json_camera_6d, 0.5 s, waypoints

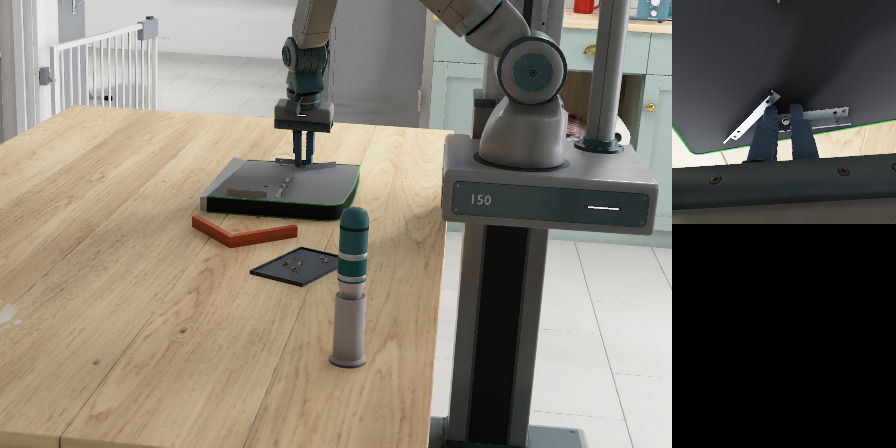R -64 -127 2239, -2 88 47, -99 -9 13, 11. Base. Camera 581, 4 -96 -29
{"arm": {"position": [-0.064, -0.127, 2.239], "rotation": [-0.155, 0.457, -0.876, -0.988, -0.091, 0.127], "gripper": 0.011}, "base": [0.000, 0.000, 0.000]}

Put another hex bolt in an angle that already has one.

{"arm": {"position": [-0.065, -0.131, 2.238], "rotation": [-0.154, 0.458, -0.876, -0.988, -0.091, 0.126], "gripper": 0.011}, "base": [0.000, 0.000, 0.000]}
